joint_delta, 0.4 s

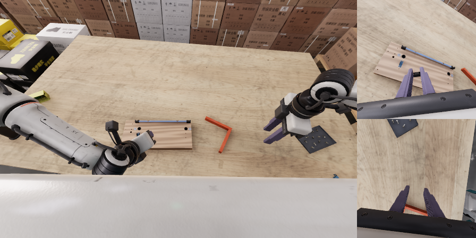R joints 86 73 -106 118 -101 73 -27, 370 -340 106, 0 0 -100, -96 28 0, 45. L joints 81 33 -133 136 10 -82 -23, 370 130 78, 63 -8 -78, 37 -85 38, 22. Torso joints 404. Base. Camera 138 1 597, 52 1 -85, 1 -100 0

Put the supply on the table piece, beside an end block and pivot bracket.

R501501501501501501500500 L376615451429157428292498 B500500500
